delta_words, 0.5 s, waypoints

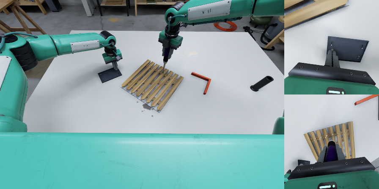R 143 436 530, 1 100 0, 76 -1 -65, 29. L -184 572 567, 1 100 0, -90 1 -43, 2. Base. Camera 612, 0 86 52, 100 0 0

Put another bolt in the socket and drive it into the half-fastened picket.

R right 0 close 29 L right 80 near 40 tipnear 6 ccw 8 tipright 23 close 2 B500500501
